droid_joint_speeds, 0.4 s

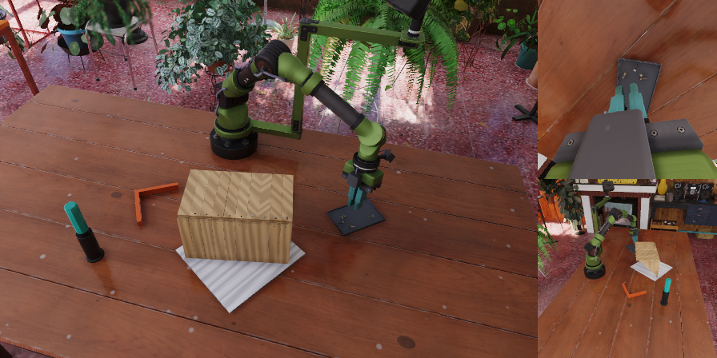R joints -45 42 28 81 -51 71 95, 255 444 90, 15 -1 -99, -54 -84 -7, 11. Camera 1028 377 887, -70 -17 -70, -25 97 2

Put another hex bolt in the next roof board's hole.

[-0.13, 0.35, -0.03, -0.32, 0.23, 0.04, 0.96, 0.88]
